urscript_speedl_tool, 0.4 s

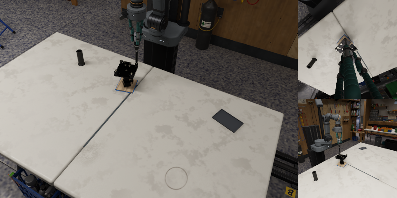R -36 790 1251, 1 100 0, 95 -1 -31, 32. Base. Camera 1098, 3 71 71, 100 -4 0

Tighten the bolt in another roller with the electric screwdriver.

speedl(in_tool([0.001, 0.002, 0.008, 0.00, 0.00, 0.00]), a=5)
rq_move(254)
set_base([0.000, 0.000, 0.000])
